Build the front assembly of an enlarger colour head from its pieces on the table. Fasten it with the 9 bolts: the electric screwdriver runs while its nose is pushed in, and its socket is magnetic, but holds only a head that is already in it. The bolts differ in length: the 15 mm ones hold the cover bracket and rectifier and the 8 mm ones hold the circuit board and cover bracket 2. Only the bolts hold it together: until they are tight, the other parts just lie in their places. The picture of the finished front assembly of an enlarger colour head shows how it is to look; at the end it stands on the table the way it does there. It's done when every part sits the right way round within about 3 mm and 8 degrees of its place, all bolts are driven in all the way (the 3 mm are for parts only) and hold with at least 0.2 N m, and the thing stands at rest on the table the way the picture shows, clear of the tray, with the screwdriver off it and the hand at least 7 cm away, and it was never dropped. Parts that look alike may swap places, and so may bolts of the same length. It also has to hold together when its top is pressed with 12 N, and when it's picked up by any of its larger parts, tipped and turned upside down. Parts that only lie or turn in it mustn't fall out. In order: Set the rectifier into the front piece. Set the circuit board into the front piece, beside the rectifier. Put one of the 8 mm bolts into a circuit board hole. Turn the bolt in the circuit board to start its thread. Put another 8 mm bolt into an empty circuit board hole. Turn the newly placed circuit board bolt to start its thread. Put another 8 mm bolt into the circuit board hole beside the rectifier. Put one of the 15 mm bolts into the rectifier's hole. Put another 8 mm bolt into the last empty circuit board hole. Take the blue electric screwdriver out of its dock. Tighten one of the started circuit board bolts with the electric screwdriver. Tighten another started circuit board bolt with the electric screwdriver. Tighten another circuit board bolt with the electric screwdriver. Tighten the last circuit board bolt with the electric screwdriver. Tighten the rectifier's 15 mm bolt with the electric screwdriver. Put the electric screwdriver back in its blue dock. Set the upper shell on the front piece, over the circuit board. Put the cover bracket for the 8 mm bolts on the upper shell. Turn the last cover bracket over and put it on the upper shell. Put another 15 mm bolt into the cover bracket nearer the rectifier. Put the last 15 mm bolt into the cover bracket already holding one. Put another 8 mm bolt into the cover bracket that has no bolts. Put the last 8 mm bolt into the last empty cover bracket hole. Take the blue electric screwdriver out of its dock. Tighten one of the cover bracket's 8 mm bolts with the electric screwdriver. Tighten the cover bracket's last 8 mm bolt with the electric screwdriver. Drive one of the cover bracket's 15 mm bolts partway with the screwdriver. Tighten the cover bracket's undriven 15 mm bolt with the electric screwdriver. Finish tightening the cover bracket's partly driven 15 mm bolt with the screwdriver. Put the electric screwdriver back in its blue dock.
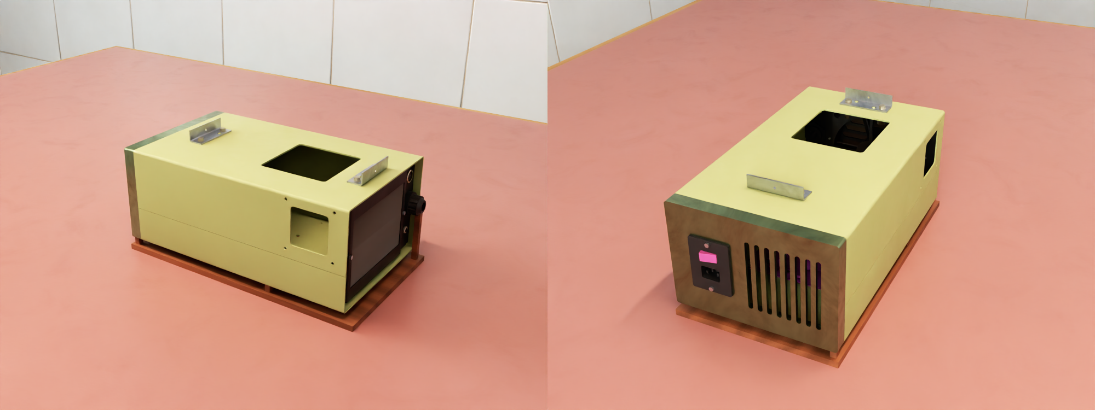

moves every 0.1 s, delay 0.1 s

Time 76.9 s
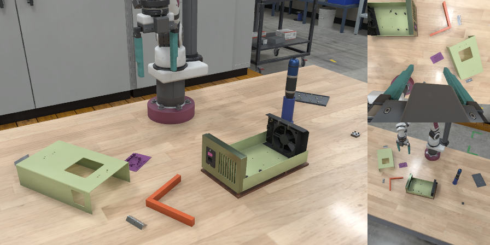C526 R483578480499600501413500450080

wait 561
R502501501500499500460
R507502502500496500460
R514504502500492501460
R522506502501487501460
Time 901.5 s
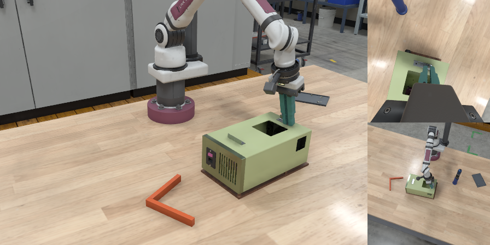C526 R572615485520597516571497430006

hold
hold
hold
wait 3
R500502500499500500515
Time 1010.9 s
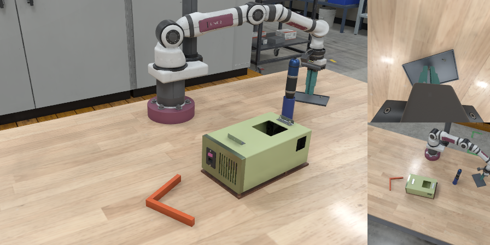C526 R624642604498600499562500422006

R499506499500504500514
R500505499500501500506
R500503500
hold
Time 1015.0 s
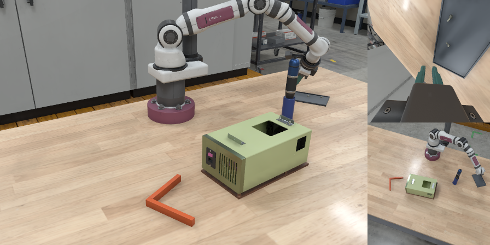C526 R611636618491574566455556430017

R502499508509515507500
R503499508509515507500
R503499507509516507500
R504500506510516507500
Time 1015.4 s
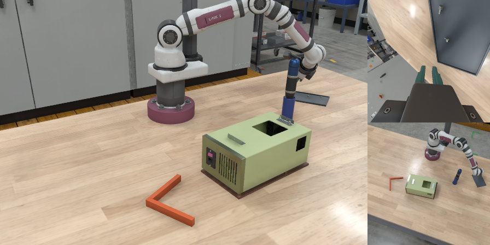C526 R612635621500565576436558450017

R505500506509516507500
R505501506509516507500
R505501505509516507500
R505501503509516507500
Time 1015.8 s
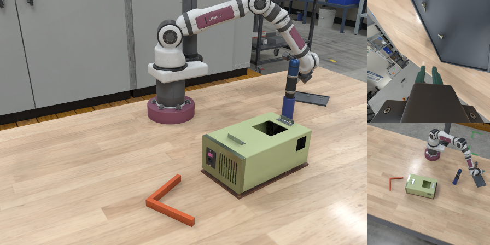C526 R614636623512555583421556474017

R506501502509516507500
R506502500509516507500
R506502499508516508500
R506502498508515508500
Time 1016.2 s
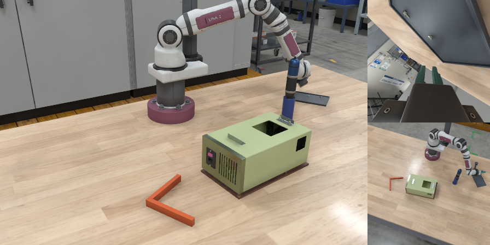C526 R616636624526547585413549499017

R505501497508516507500
R505501495508516507500
R505501494507516508500
R505501493507516508500
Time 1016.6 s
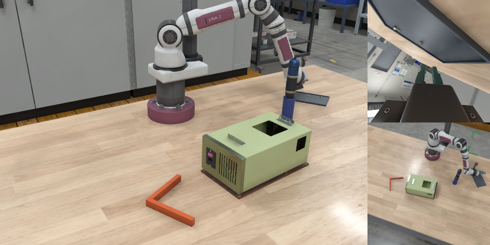C526 R618637622539541582411538524017

R504501491507516508500
R505500489507516508500
R505500488507517508500
R506501486506517507500
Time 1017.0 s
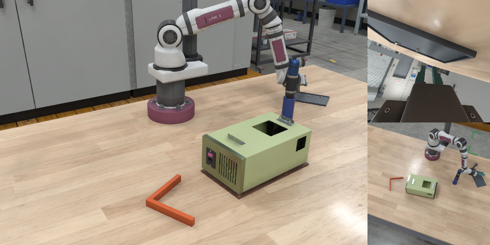C526 R620637618553539575415524548017

R505503484506517507500
R505503482507516507500
R504503481507516507500
R504504480507516507500
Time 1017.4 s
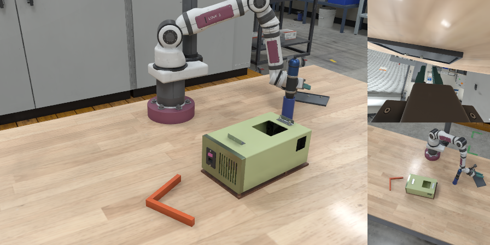C526 R622638611566538565427510568017

R503504482506515507500
R502503485505512506500
R501501490503508504500
hold
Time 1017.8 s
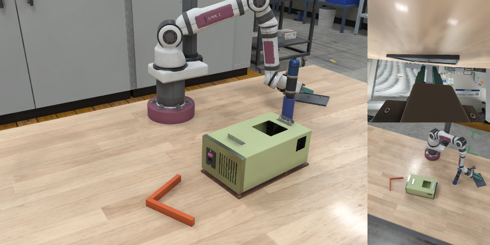C526 R623639605573540556439499579017

R500500499
hold
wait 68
R500502500
R500504501500499500500
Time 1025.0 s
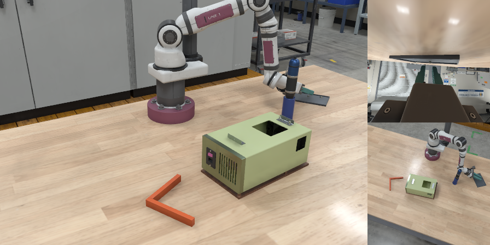C526 R623640604573540556440499580017

R500506501500497500500
R499508501500496500500
R499507501500496500500
R499505501500497500500
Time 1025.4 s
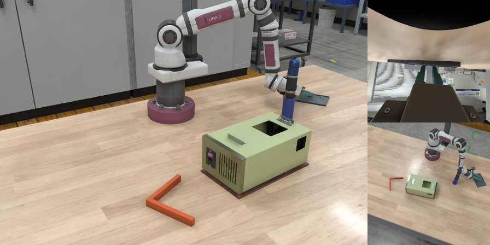C526 R623642605570540559436499577017

hold
R500501500
hold
hold
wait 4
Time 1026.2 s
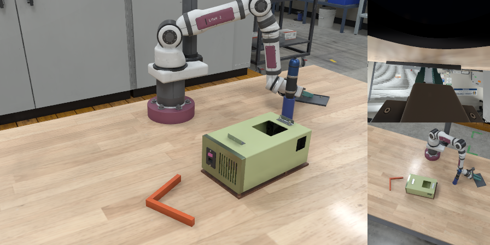C526 R623643605570540560435499576017

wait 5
R500501500500500500483
hold
hold
hold
hold
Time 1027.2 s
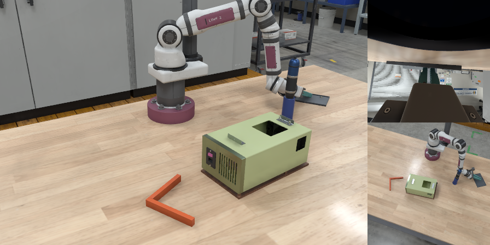C526 R623643605570539560435500576006

hold
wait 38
R500496500
R500489500
R500480502499500501500
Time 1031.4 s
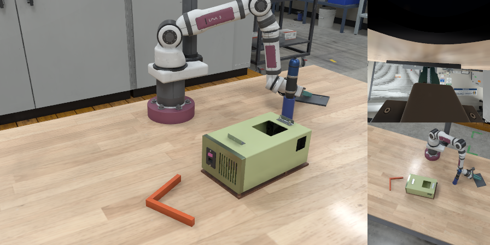C526 R623641605570540560435499576006

R500474504498499502500
R498466507496498503500
R496458508494496503500
R491453503492495503500
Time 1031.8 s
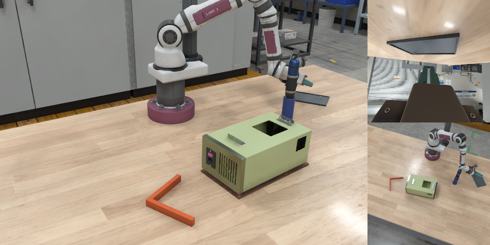C526 R622627607567545559433501574006

R488451495492494503500
R487452484493493501500
R488455474494493499500
R489459467495493499500
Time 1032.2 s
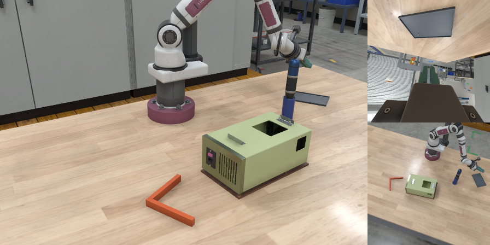C526 R617608601561552560427508568006

R491463462495494499500
R491468458495495499500
R489472455495496499500
R488477451494497500500
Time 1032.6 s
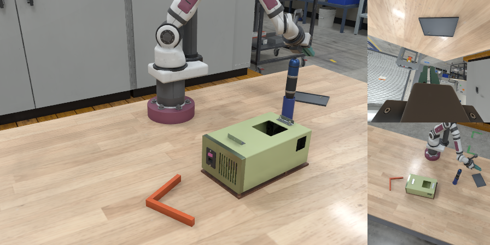C526 R613594585558555560423513562006

R488481449494498502500
R487486448493498503500
R486490447493498504500
R484493446493499505500
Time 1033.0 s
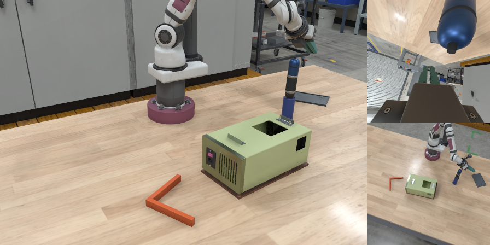C526 R607588564554562557420517558006

R482496446492499506500
R480500448492500506500
R477502448492500507500
R474504449492501508500
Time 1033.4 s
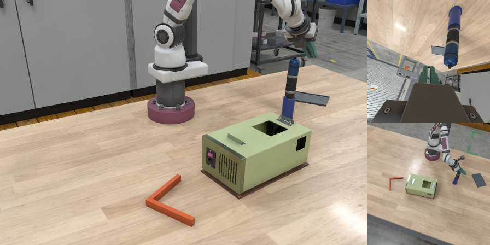C526 R599587543549571551419516556006

R472505451492501510500
R467508453491501511500
R463511454491500512500
R461512455490501512500
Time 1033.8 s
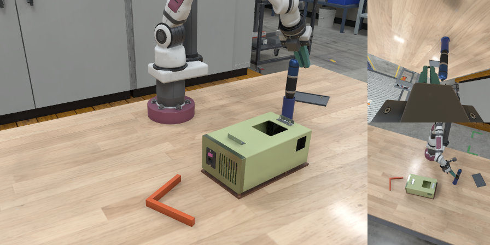C526 R586589523540582541418512555006

R461512457490501512500
R460511458490501513500
R459510459490502513500
R459510458489503513500
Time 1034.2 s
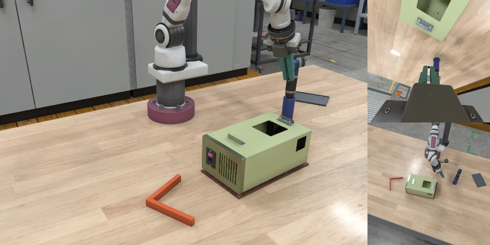C526 R570593506526592529417506556006

R459510458489502513500
R459510458489502514500
R458509457489503514500
R457508457489503513500
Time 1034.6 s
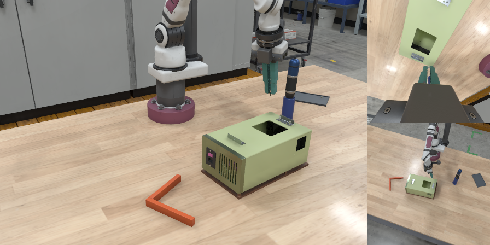C526 R554597489511598515419500559006

R456507458489503513500
R457507460489503514500
R460508463489503513500
R468514470491502511500
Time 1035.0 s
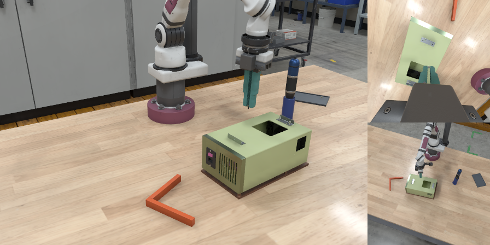C526 R537599473494600501422495562006

R478519480494502508500
R487523489
R494524495498500502500
R498522499
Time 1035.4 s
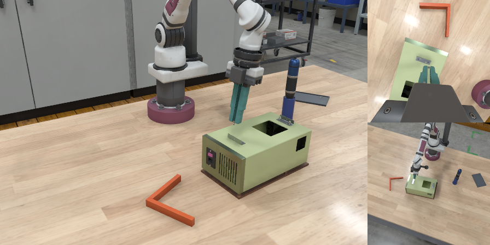C526 R531608467487599495423493564006

R499517500
R499510500
R500504500
hold
